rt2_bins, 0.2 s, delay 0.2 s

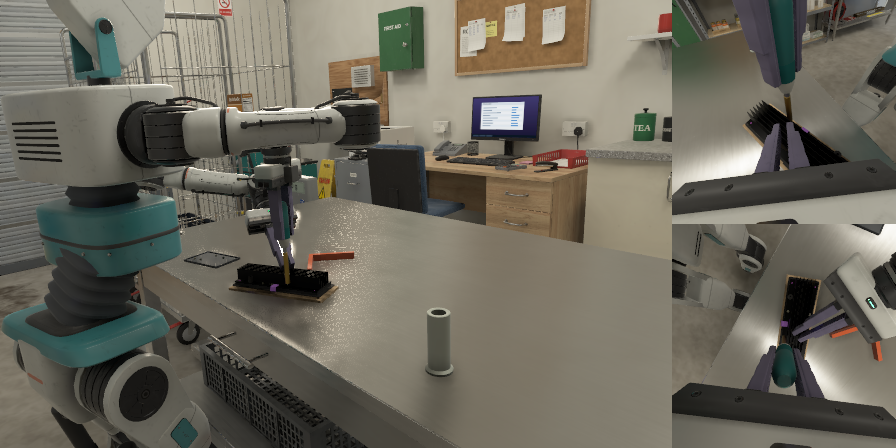R 371 -168 160, 0 0 -100, 98 18 0, 30. L 405 -136 68, -39 -66 -64, -86 50 0, 12. Base. Camera -490 -983 472, 77 59 -25, 59 -80 -6

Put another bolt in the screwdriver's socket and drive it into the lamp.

0 130 129 128 128 129 128 255 128 128 128 128 128 128 231 128 128 128
